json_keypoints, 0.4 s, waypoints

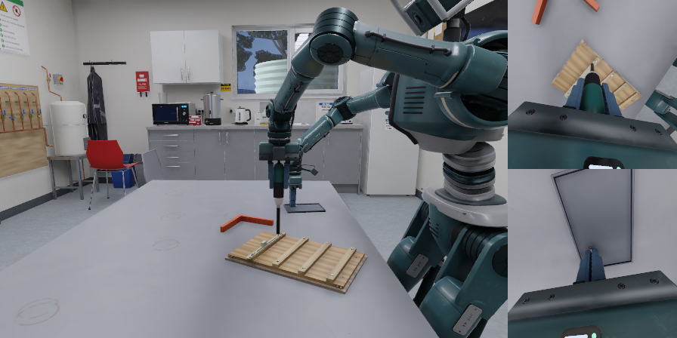R 399 -376 16, 1 0 -100, -17 99 0, 2. L 453 -27 179, 1 0 -100, -100 -1 -1, 30. Base. Camera 451 899 404, 8 -98 -19, -100 -8 -1
{"right": {"points": [398.1, -376.1, 136.0, 400.7, -386.5, 16.0, 397.0, -365.3, 16.0]}, "left": {"points": [452.7, -26.5, 299.5, 428.4, -26.8, 179.3, 478.6, -26.5, 179.7]}, "base": [0.0, 0.0, 0.000]}

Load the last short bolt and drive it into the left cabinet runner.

{"right": {"points": [398.9, -376.3, 135.8, 401.2, -386.0, 15.8, 397.8, -366.2, 15.9]}, "left": {"points": [452.5, -25.5, 291.5, 442.7, -26.3, 171.5, 462.7, -26.3, 171.5]}, "base": [0.1, 0.1, 0.000]}
